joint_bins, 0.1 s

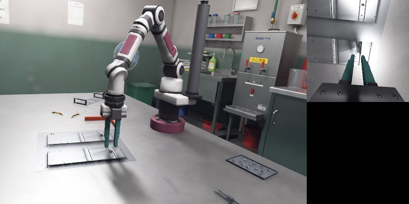R joints -25 42 102 -12 41 -65, 379 170 44, 1 -1 -100, -98 18 -1, 20. Camera 711 862 376, -57 -79 -22, -82 56 10

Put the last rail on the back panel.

122 125 128 127 131 132 63
